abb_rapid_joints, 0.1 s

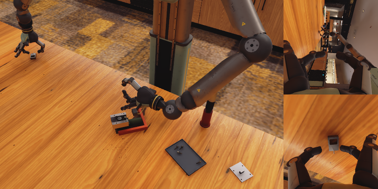R joints 29 77 -80 62 -37 9 124, 300 -694 788, 4 -3 -100, 71 -70 5, 44, tips 0 -32 129, 23 96 135, 0 30 131, -23 102 129. L joints 45 49 -104 86 15 52 -133, 410 52 960, 0 -100 0, 1 0 100, 25, tips 0 22 129, 23 -102 129, 0 -21 131, -23 -99 132. Torso joints 884. Base. Camera 1043 554 1679, -61 -39 -69, -54 84 0
T_ROB_R: MoveAbsJ [28.6,77.0,-79.6,62.1,-36.7,9.0,123.7], vmax, fine, tool0;
T_ROB_R: g_MoveTo 44.4;
T_ROB_R: Set_thumb [0.0,-31.7,128.6];
T_ROB_R: Set_index [23.0,95.5,135.2];
T_ROB_R: Set_middle [0.0,30.4,130.7];
T_ROB_R: Set_ring [-23.0,102.4,129.2];
T_ROB_L: MoveAbsJ [44.9,48.5,-103.8,86.4,15.3,52.2,-133.0], vmax, fine, tool0;
T_ROB_L: g_MoveTo 25.3;
T_ROB_L: Set_thumb [0.0,22.3,128.9];
T_ROB_L: Set_index [23.0,-102.5,129.4];
T_ROB_L: Set_middle [0.0,-20.7,130.8];
T_ROB_L: Set_ring [-23.0,-99.2,132.2];
Set_torso [883.6];
Set_base [0.0,0.0,0.0];

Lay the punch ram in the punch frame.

T_ROB_R: MoveAbsJ [28.4,76.7,-79.7,61.5,-36.6,9.1,123.6], vmax, fine, tool0;
T_ROB_R: g_MoveTo 44.8;
T_ROB_R: Set_thumb [0.0,-32.0,128.6];
T_ROB_R: Set_index [23.0,100.3,131.0];
T_ROB_R: Set_middle [0.0,30.6,130.6];
T_ROB_R: Set_ring [-23.0,102.3,129.8];
T_ROB_L: g_MoveTo 25.0;
T_ROB_L: Set_thumb [0.0,21.9,128.8];
T_ROB_L: Set_index [23.0,-102.4,129.5];
T_ROB_L: Set_middle [0.0,-20.6,130.9];
T_ROB_L: Set_ring [-23.0,-102.5,128.7];
Set_base [0.0,0.2,0.0];
